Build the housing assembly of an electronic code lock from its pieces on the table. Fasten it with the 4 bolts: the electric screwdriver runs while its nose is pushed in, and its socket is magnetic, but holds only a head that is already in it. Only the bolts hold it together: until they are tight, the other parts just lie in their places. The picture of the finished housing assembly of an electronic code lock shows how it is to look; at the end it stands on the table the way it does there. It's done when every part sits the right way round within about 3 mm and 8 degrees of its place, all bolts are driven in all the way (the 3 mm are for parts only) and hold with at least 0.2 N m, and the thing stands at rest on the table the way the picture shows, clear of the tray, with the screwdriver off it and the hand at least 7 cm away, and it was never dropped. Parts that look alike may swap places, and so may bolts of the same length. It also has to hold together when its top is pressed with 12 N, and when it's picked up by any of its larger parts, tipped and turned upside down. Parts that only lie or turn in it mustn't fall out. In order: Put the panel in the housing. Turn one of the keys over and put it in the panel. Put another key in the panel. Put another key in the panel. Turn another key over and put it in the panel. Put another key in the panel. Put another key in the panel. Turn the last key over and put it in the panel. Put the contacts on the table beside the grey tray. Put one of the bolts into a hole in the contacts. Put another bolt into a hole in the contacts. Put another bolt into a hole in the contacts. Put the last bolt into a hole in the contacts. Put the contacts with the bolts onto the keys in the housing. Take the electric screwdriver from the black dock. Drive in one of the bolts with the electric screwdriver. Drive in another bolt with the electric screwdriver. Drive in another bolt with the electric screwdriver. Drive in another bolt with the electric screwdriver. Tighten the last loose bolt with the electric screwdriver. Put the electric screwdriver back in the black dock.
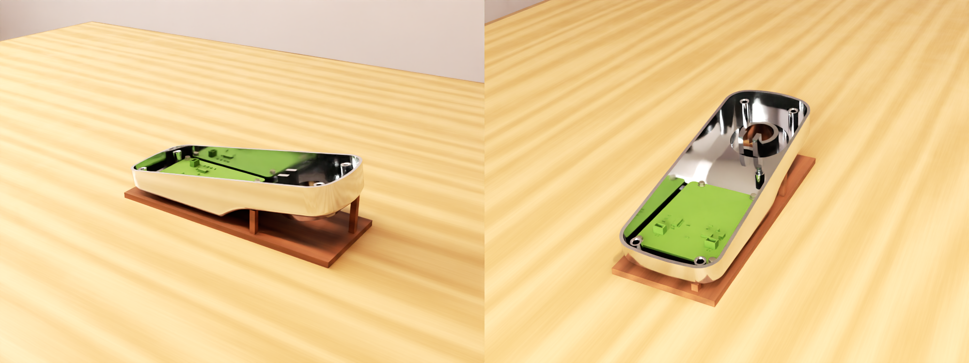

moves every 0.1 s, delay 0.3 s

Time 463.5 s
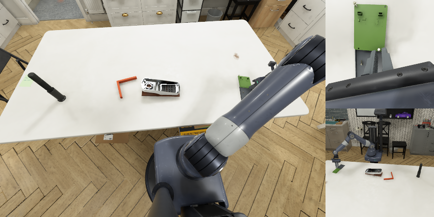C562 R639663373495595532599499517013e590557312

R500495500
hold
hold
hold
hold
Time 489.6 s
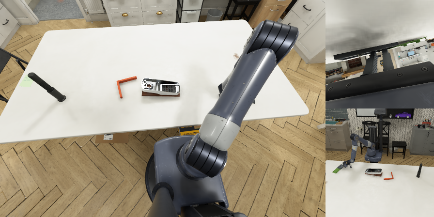C562 R631666369582548532464500593015e570557329

R500500500500500500497
hold
hold
hold
hold
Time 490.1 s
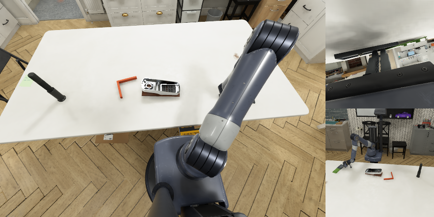C562 R631666368582548532464500593007e570557329

hold
hold
hold
hold
R500500499
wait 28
R499494500500500502500
R498483501499501506500
R498479501498503512500
R498484502497505518500
R497491503497506520500
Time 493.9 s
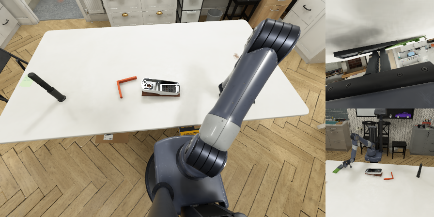C562 R630664368581550531464500593006e570556328

R496494504497505518500
R496496504497504516500
R497497503497504516500
R496498503497505516500
R495497503496506518500
